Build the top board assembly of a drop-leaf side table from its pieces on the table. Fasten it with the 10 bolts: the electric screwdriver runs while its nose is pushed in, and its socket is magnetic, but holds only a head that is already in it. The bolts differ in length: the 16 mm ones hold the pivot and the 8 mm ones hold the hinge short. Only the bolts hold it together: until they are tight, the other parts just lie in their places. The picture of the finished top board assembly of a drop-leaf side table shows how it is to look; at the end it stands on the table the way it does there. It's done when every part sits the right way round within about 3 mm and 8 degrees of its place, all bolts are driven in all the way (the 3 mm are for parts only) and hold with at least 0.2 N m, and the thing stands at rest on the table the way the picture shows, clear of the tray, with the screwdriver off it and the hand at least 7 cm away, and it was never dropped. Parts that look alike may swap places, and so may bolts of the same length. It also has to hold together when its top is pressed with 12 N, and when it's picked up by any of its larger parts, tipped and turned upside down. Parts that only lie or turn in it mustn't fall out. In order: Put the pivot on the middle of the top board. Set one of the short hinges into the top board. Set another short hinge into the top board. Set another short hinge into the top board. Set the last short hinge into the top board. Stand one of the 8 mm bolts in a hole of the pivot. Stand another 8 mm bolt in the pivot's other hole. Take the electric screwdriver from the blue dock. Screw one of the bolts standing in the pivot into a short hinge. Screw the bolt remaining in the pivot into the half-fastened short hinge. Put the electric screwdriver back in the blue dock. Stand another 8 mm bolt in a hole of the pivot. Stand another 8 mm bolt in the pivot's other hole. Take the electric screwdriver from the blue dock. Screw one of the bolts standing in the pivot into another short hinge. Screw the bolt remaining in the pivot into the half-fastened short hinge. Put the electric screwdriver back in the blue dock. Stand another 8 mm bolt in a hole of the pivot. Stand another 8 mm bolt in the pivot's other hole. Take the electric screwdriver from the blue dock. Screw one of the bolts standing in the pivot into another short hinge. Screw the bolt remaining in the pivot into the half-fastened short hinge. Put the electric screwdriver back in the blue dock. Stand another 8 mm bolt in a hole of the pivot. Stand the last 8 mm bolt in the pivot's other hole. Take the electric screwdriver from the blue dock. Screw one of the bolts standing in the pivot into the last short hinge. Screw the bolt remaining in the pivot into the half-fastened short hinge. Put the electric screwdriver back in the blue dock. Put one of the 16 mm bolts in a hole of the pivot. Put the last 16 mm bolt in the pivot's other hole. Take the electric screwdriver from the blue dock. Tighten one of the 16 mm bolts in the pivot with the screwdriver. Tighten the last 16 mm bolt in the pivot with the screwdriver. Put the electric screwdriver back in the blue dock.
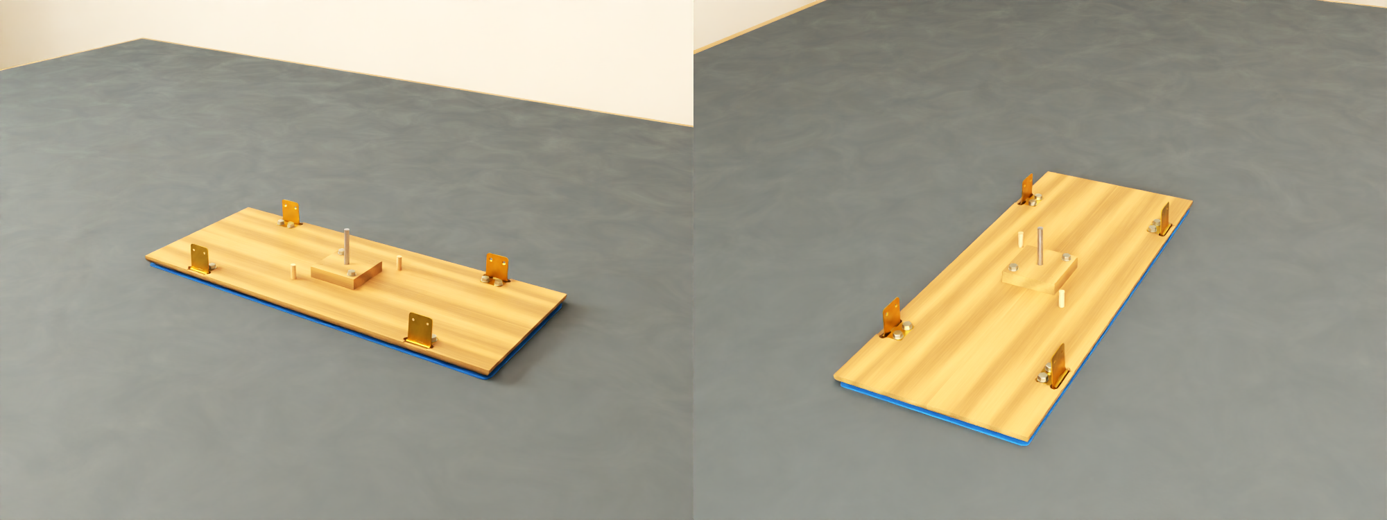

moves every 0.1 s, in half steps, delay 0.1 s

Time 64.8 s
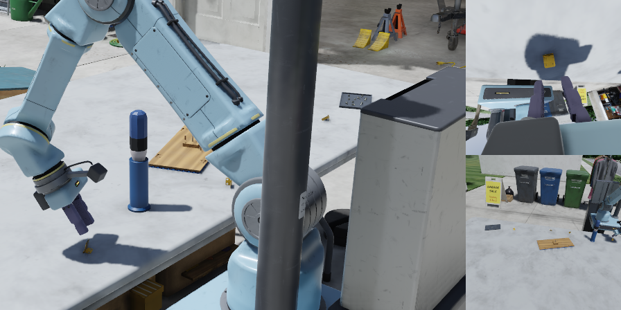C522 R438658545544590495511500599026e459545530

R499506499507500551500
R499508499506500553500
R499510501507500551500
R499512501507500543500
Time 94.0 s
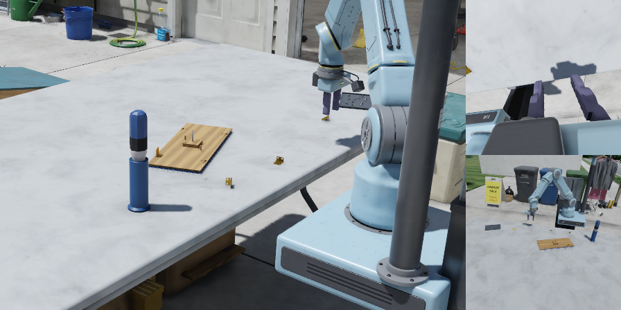C522 R565650701501600500557499582040e575541645

R454500442492468486500
R451500439493462484500
R451500439492458483500
R455502444493456481500
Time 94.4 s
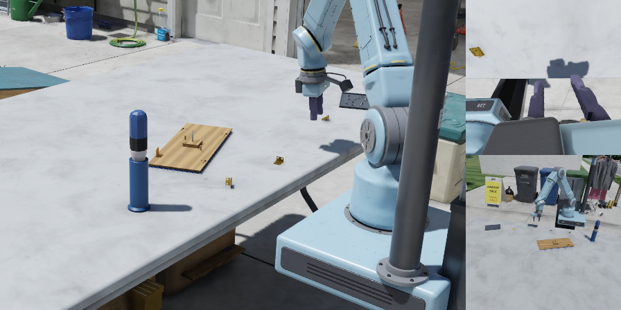C522 R555650688512599497535499594040e567538640

R458504449496458482500
R460502449496458482500
R463502452498456480500
R466500452499456479500
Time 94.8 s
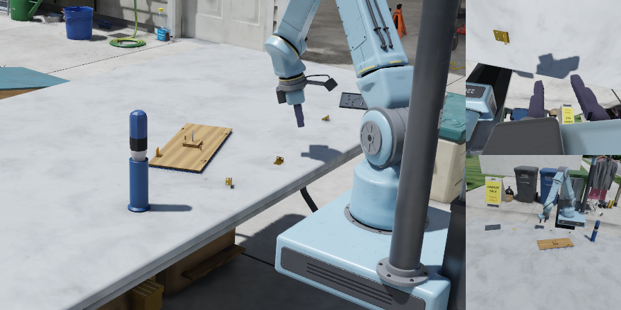C522 R546650677527596500503499600040e556536634

R463500452502456479500
R465500454503456480500
R467498457505456482470
R466498455506456480500
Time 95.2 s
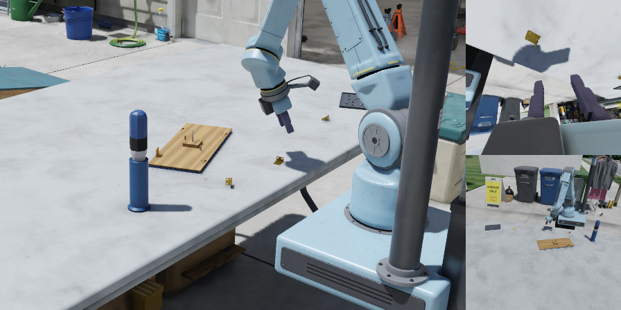C522 R538650665540590516465499594039e543535623

R465500454509458480500
R463504452510456482500
R465502454512456483500
R463502452513456485500
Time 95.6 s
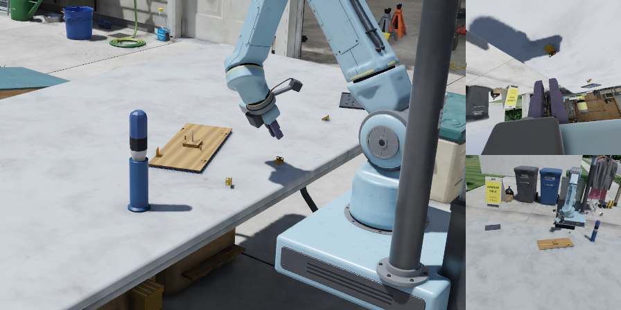C522 R531650656544583534439499580009e536535615

R463500452513456485500
R463500452515456486500
R462502451516456488500
R460504449517456489500
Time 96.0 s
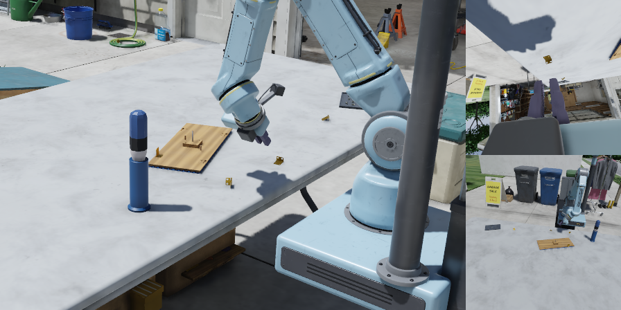C522 R522650644535573559414500551010e525536599

R458504452517458492500
R455506449519458493500
R455506446517460495500
R458510446516462496500
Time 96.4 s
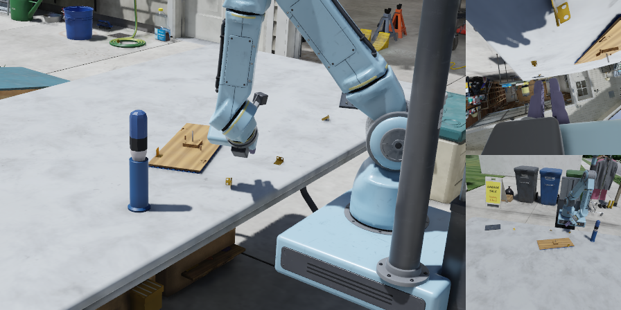C522 R512652633517562576402500522010e517540586

R462516451514468498500
R470530460511474497500
R480540473510480499500
R489538488507486499500
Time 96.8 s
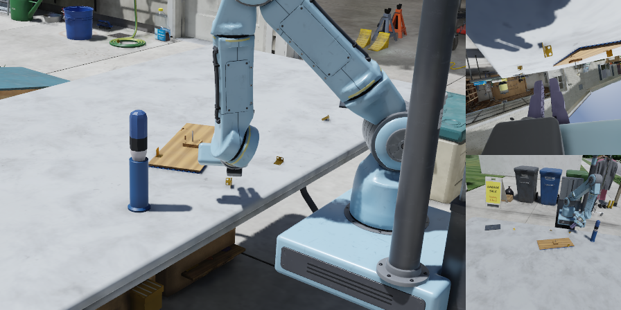C522 R506656624502555583400500503010e510545578

R494532497503492500500
R497520500
hold
hold
